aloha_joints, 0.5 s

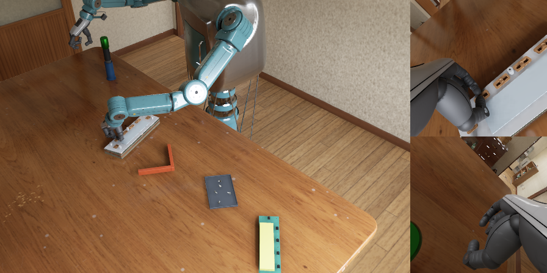R joints 56 58 -37 100 60 -71 16, 571 -340 164, 0 0 -100, 97 23 0, 19, tips 17 23 106, 17 70 108, 6 43 74. L joints 59 19 -26 54 58 -82 -51, 603 218 24, -15 7 -99, -48 86 14, 0, tips 17 -37 106, 19 -57 108, 7 -44 65. Torso joints 256. Base. Camera 835 1444 1044, -35 -68 -64, -89 46 -1
[1.025, 0.333, -0.454, 0.943, 1.008, -1.429, -0.884, 0.00, 0.017, -0.037, 0.106, 0.019, -0.057, 0.108, 0.007, -0.044, 0.065, 0.979, 1.005, -0.647, 1.746, 1.049, -1.242, 0.284, 0.19, 0.017, 0.023, 0.106, 0.017, 0.070, 0.108, 0.006, 0.043, 0.074, 0.256, 0.000, 0.000, 0.000]

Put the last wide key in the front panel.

[1.024, 0.333, -0.454, 0.944, 1.007, -1.428, -0.884, 0.15, 0.017, -0.025, 0.108, 0.017, -0.068, 0.108, 0.007, -0.044, 0.071, 0.979, 1.005, -0.647, 1.746, 1.049, -1.242, 0.284, 0.19, 0.017, 0.023, 0.106, 0.017, 0.070, 0.108, 0.006, 0.044, 0.073, 0.256, 0.000, 0.000, 0.000]
